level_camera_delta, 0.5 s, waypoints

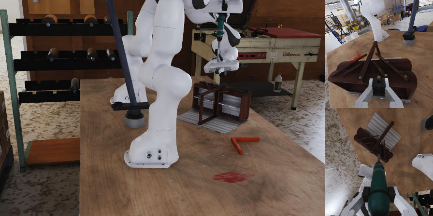R 300 161 1759, 1 100 0, -100 1 4, 30. L 322 453 1853, -45 24 -86, -83 24 50, 2. Camera 674, 1 34 94, 100 -3 0

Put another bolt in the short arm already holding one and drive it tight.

R500500499501500501470 L484495420502495530498
